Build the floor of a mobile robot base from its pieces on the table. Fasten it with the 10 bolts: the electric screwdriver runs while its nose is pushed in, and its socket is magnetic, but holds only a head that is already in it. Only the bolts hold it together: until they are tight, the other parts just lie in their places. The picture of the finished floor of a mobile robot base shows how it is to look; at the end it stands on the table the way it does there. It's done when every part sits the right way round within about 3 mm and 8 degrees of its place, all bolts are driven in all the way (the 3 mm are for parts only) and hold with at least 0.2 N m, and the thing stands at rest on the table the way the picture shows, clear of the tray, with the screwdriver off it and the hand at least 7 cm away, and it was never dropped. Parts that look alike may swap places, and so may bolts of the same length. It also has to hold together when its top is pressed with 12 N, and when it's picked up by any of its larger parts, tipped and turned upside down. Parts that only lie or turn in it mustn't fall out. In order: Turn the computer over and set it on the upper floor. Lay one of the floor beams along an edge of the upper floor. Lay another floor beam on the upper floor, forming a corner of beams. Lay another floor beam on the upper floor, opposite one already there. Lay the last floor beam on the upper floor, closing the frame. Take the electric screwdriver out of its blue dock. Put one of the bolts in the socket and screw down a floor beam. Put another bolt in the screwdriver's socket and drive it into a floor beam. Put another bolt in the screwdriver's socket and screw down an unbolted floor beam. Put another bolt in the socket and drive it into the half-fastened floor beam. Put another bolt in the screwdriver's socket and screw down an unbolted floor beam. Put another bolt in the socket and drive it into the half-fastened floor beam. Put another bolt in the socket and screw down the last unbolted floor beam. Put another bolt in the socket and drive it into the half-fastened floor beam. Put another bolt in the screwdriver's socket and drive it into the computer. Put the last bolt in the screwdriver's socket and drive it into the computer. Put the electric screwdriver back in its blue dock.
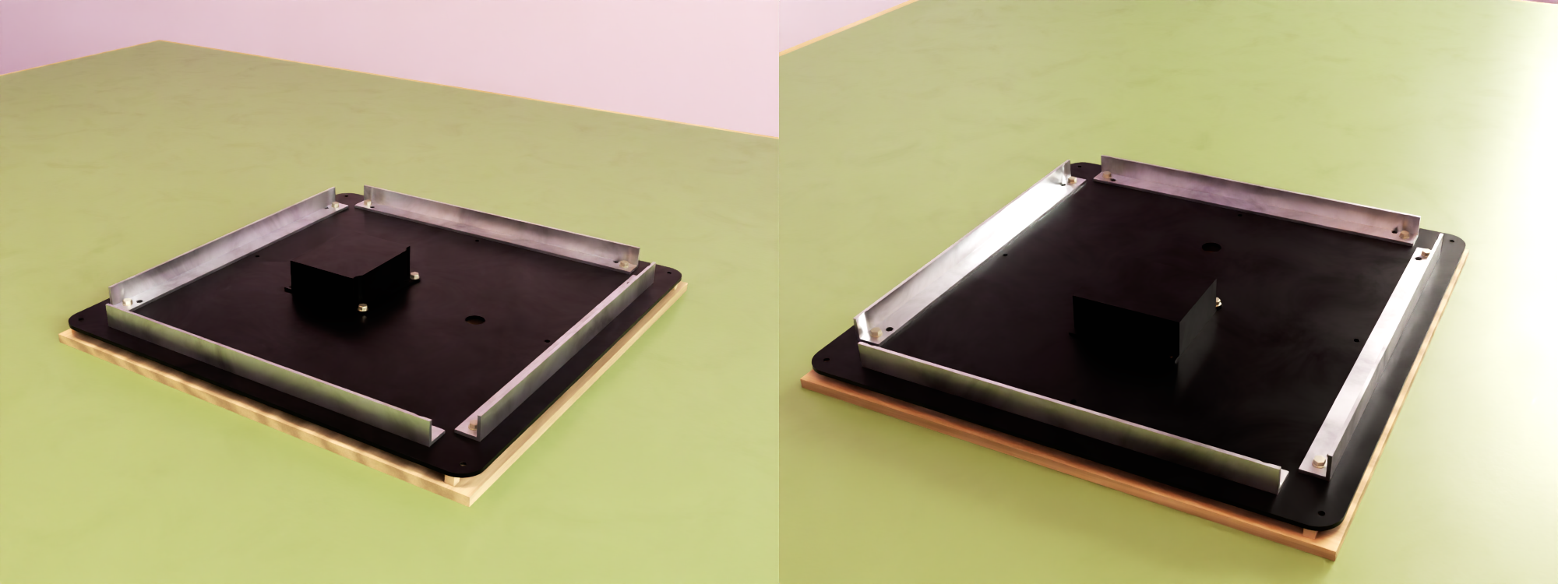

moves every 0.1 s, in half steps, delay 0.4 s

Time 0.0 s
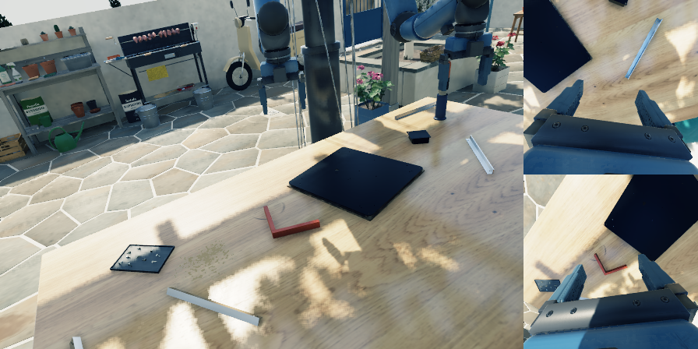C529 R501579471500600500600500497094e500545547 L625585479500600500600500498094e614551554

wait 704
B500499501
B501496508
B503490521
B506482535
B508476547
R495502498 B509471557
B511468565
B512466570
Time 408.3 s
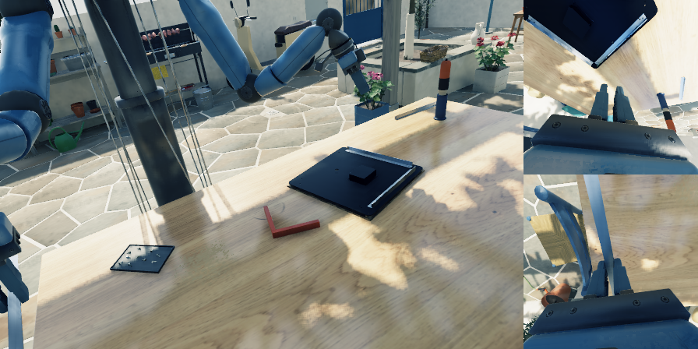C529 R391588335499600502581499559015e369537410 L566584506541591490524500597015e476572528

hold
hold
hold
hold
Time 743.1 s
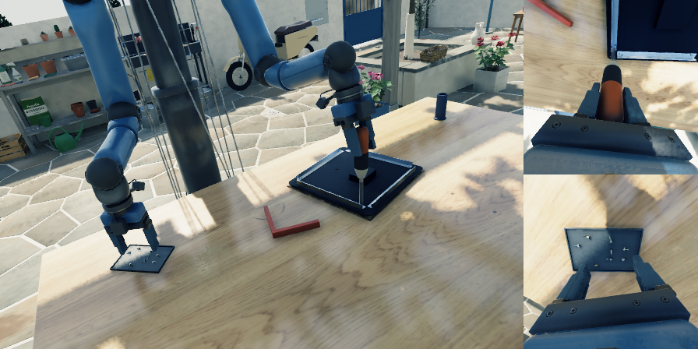C529 R395640414500600501600500495078e379570491 L547602437517595475584499554039e494561518

R499498503499500498497 L494498502
L496498499
R498500501500500500497 L499498496
hold
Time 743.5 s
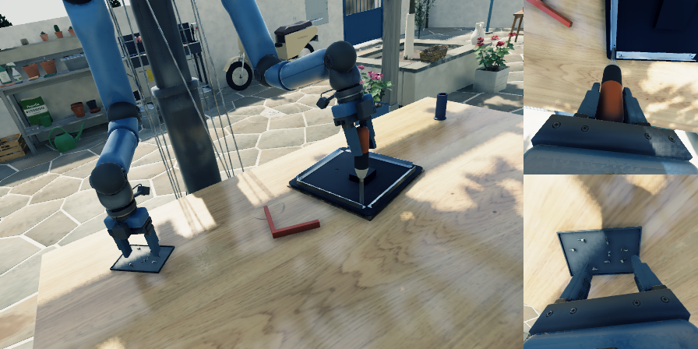C529 R395642414499600500600501490072e379570491 L547602437517595475584499554039e494561518

R500500500500500500497 L504500499
L503500503
R500498500500500500497 L502500506
L499498504
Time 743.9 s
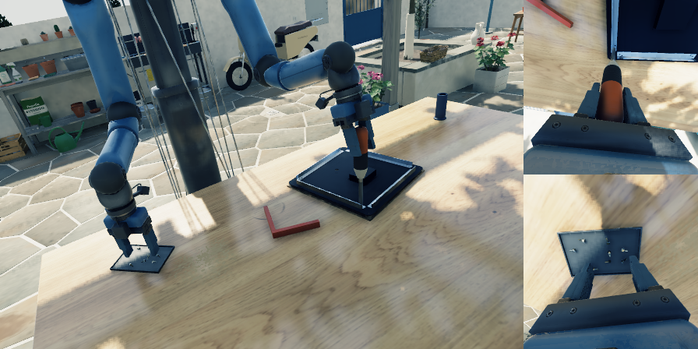C529 R395642414500600500600500490066e379570491 L546602437517595475584499554039e494561518

R500500500500500500497 L497498503
L496498501
R499498503500500500497
hold
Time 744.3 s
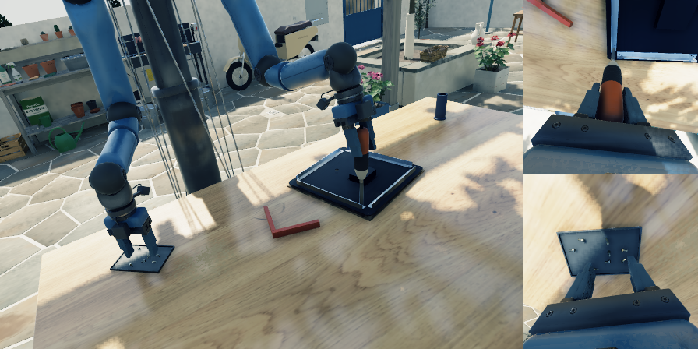C529 R395642414500600500600500490060e379570491 L547603437516595474584500554039e494561518

R500500500500500500497
R500500500
R498498501500500500497
hold
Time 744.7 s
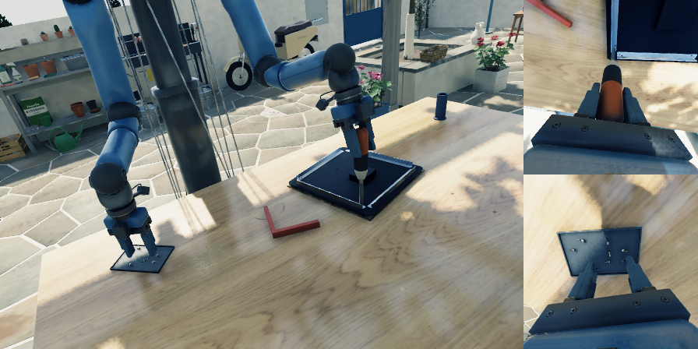C529 R395642414500600500600500490054e379570491 L547603437517595474584500554039e494561518

R501500502500500500497
R501500502
R498500501500500500497
hold
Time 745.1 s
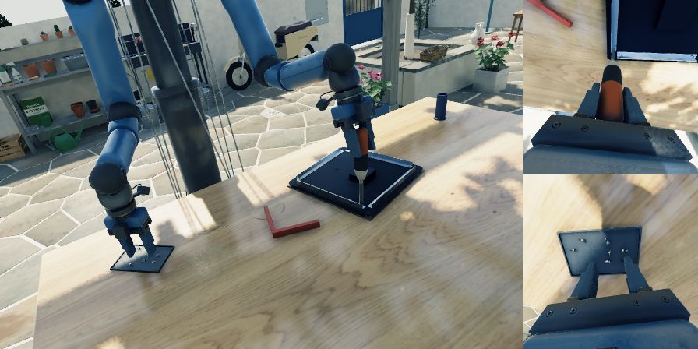C529 R395642414500600500600500490048e379570491 L547603437517595474584500554039e494561518

R500498500500500500497
hold
R500498500500500500497
hold
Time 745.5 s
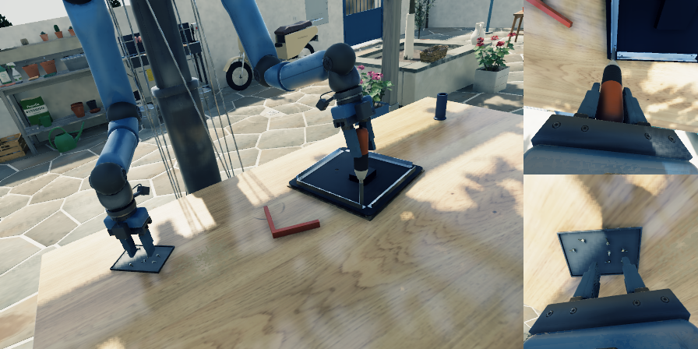C529 R395642414500600501600500490042e379570491 L547603437517595474584500554039e494561518

R499500503500500500497
hold
R500500500500500500497
R500498500
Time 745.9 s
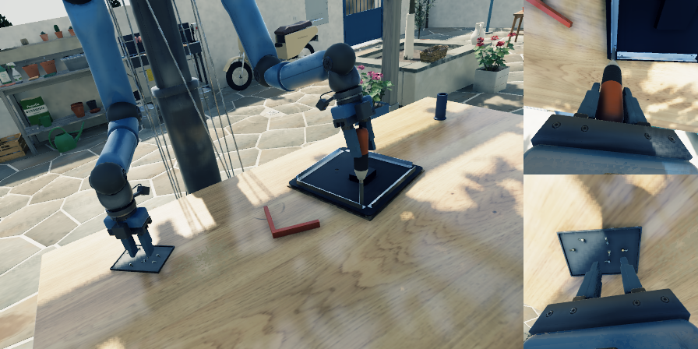C529 R395642414500600501600500490036e379570491 L547603437517595474584500554039e494561518

R500498500499500498497
hold
R498500501500500500497
hold
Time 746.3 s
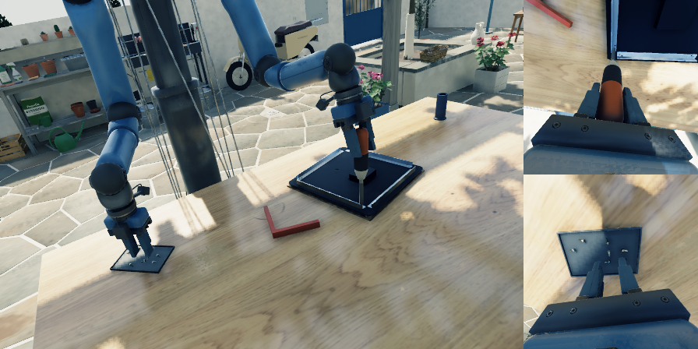C529 R395642414500600501600501490030e379570491 L547603437517595474584500554039e494561518

R499500503500500500497
R501508502 L499500503
R501520502498500501497 L499504503
R500524500 L498506501
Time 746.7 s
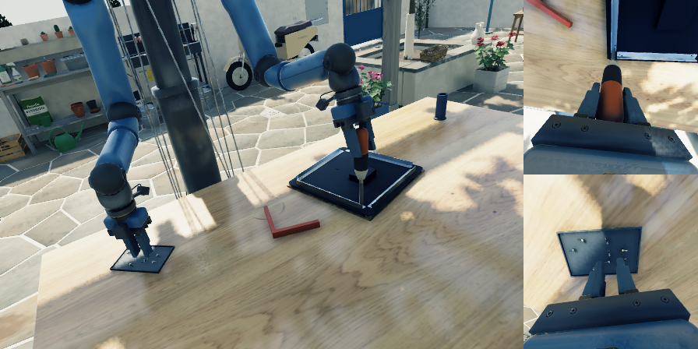C529 R395642414500600501600500490024e379570491 L547603437517595474584500554039e494561518

R499522503500500500497 L498508501
R500518500 L498508501
R500516500500500500497 L499508503503500501500
R501510497
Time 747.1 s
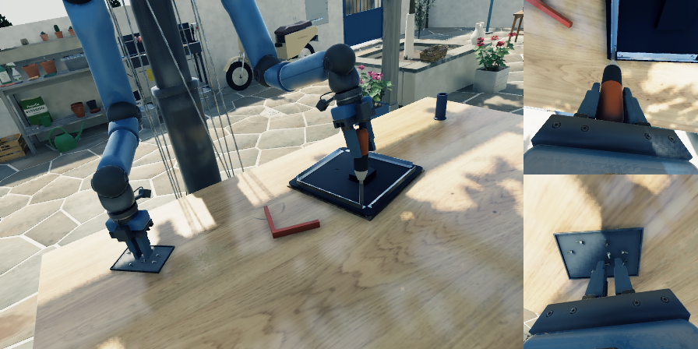C529 R395646414500600500600500490018e380570491 L546603437517595474584500554039e494561518

hold
R501508502502500499497
hold
R501508502500500500497
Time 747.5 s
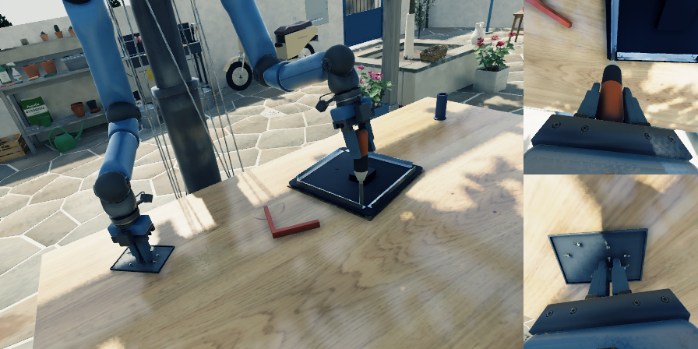C529 R395648414500600500600500490012e380570490 L546604437517595474584499554039e494561518

L498508501
hold
hold
hold
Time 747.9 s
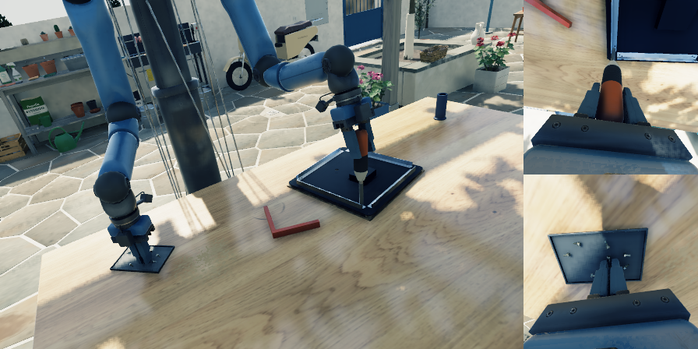C529 R395648414500600499600500490003e380570490 L546604437517595474584499554039e494561518

L500508500
hold
L500508500
hold
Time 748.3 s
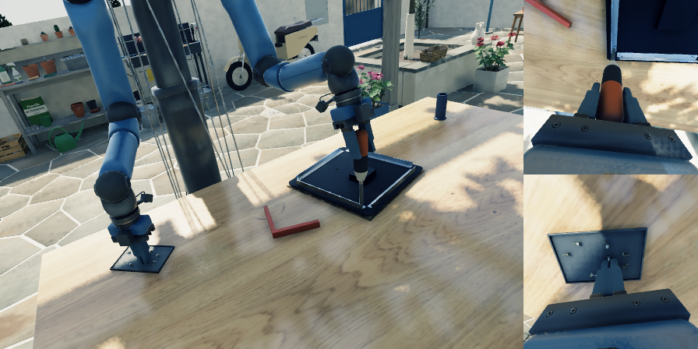C529 R395648414500600499600500490003e380570490 L546604437518595474584499554039e494561518

L498508501
hold
L498510501
hold
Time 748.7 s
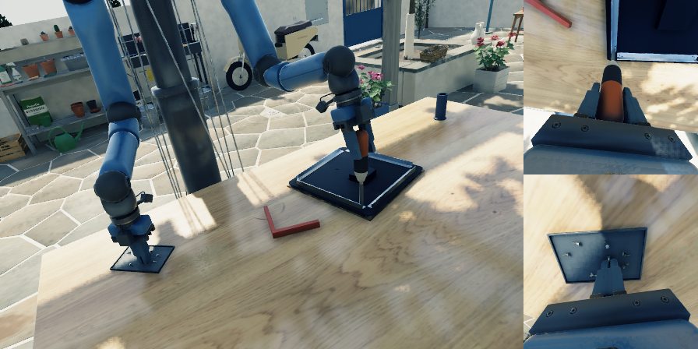C529 R395648414500600499600500490003e380570490 L546604437517595474584499554039e494561518

hold
hold
hold
hold
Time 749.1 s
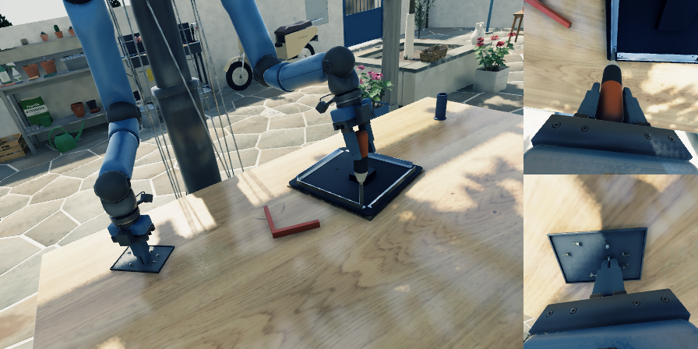C529 R395648414500600499600500490003e380570490 L546605437517595474584499554039e494561518

hold
hold
hold
hold
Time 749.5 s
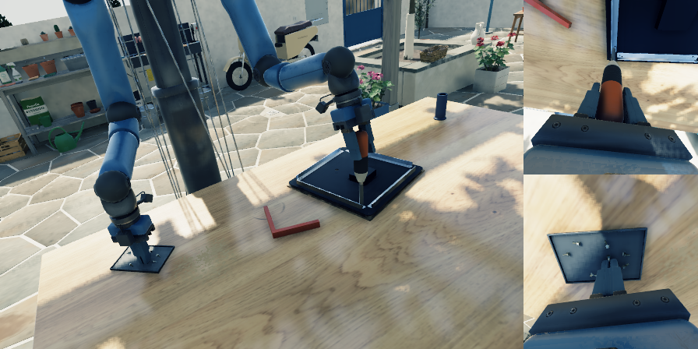C529 R395648414500600499600500490003e380570490 L546605437517595474584499554039e494561518

hold
hold
L498508501
hold
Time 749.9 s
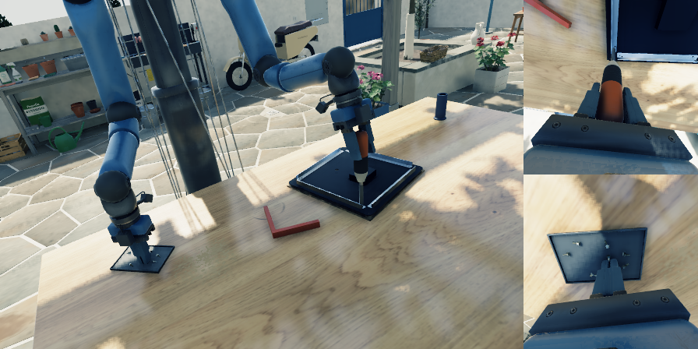C529 R395648414500600499600500490003e380570490 L546605437517595474584499554039e494561518

hold
hold
hold
hold
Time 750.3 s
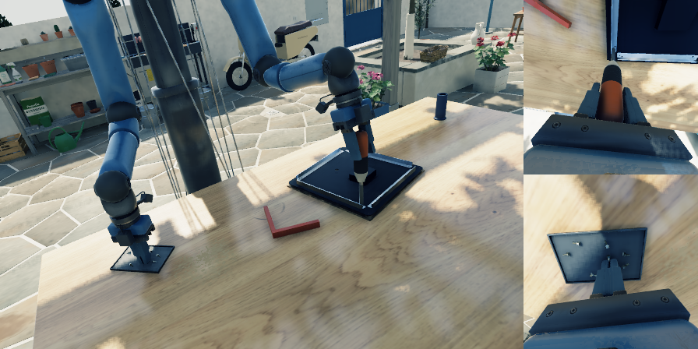C529 R395648414500600499600500490003e380570490 L546605437517595474584499554039e494561518

hold
hold
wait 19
R499506504
R499494504 L498502501
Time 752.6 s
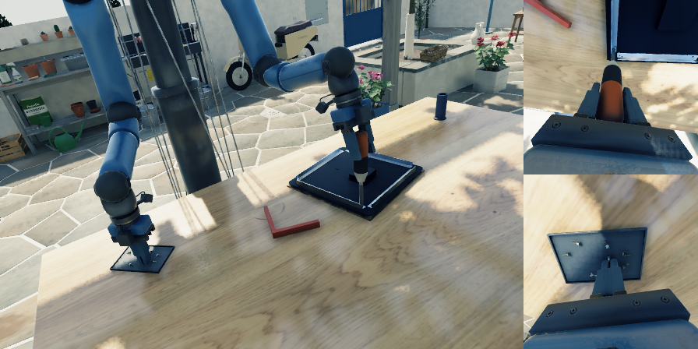C529 R395648414500600499600500490003e380570490 L546605437517595474584499554039e494561518

R511482507504502492500 L500498500
R539470509503506478500 L501496502
R567470520505512462500 L501494502
R594478530507516449500
R608484535511522441500 L499496503
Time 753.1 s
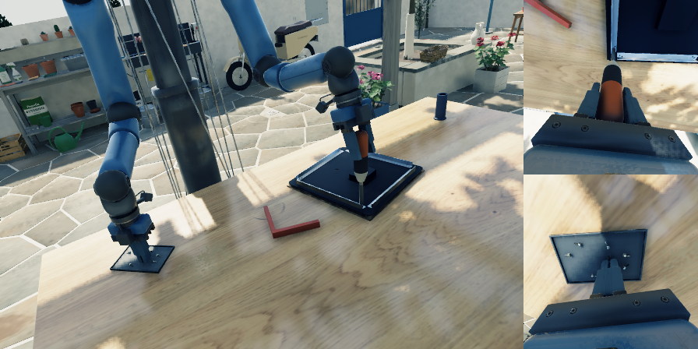C529 R396646414502600500599498489003e379570491 L546604437517595475584499554039e494561518

R610486535516526439500 L497500503
R608484533522530439500 L497504503
R608482533528534441500 L499510503
R606482534533536445500 L499512503
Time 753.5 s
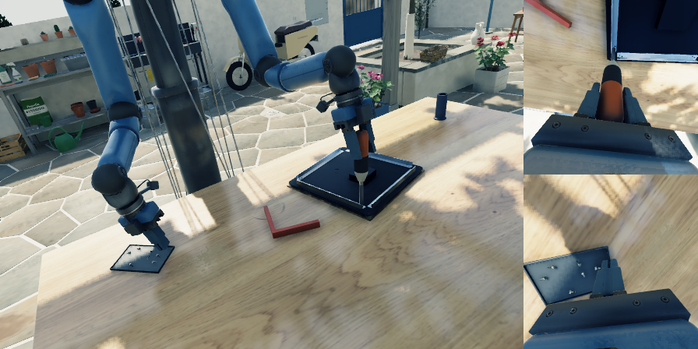C529 R412641419531595502593470479003e379571494 L547604437517595475584499554039e494561518

R607482531539538450500
R606482528545542454500
R601484527551542458500
R599486528554542461500
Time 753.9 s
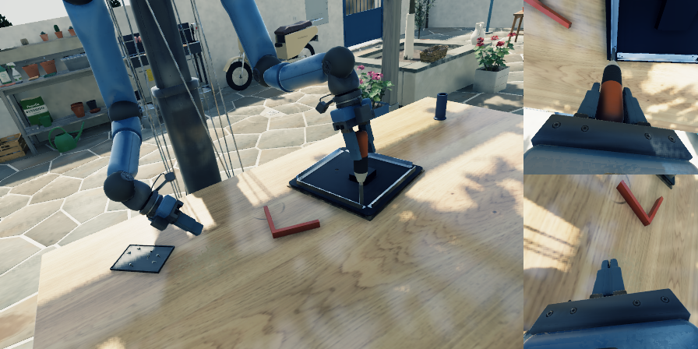C529 R439637428573568505559440447003e378571498 L546605437518595474584499555039e494561518

R596486525557544464500
R592488524557542471500
R582492521553538477500
R566496519544530482500
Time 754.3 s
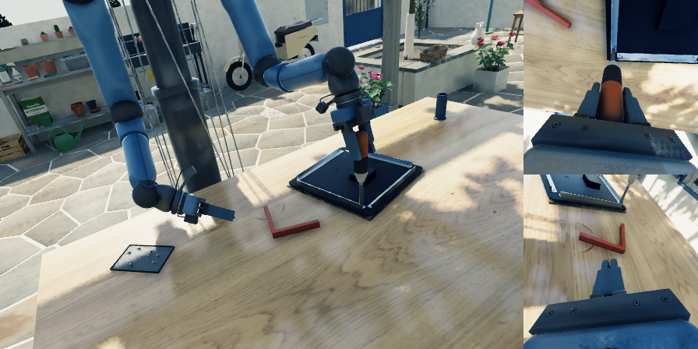C529 R462634434592540499519454413003e379571498 L546605437517595474584499554039e494561518

R543498514532520488500
R525498510519512493500
R510500505
R503500501
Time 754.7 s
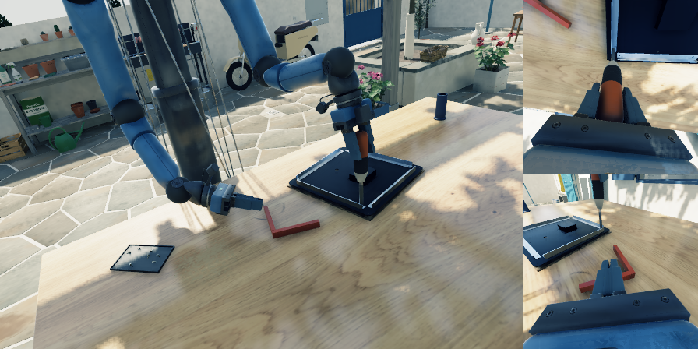C529 R479632438595527486489487401003e380571497 L546605437517595474584499554039e494561518

hold
hold
hold
hold
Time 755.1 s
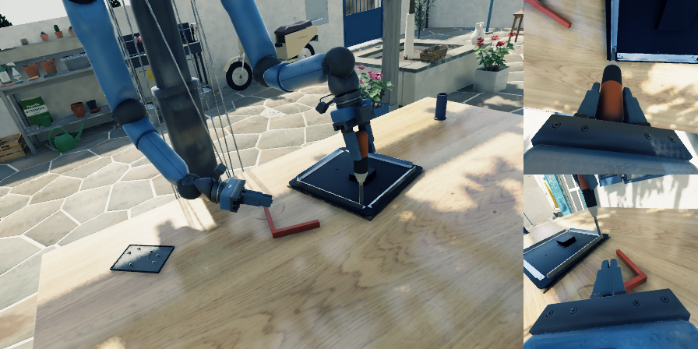C529 R484631440595525482482499402003e382571497 L546605437517595474584499554039e494561518

hold
hold
hold
hold
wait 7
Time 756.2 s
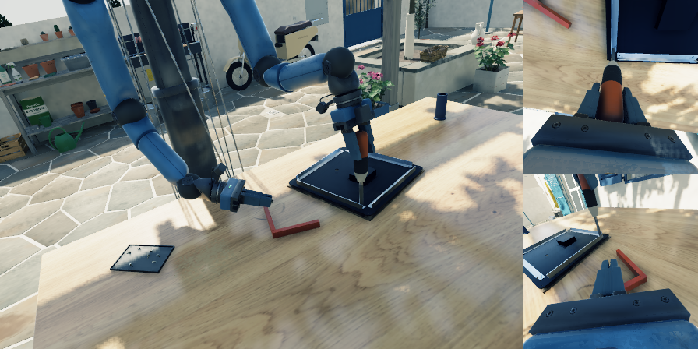C529 R484631440595525482482499402003e382571497 L546605437517595474584499554039e494561518

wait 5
L501500502
L501492502
L501482502
L499470503
L488454502502504499500
L473446501500508500500
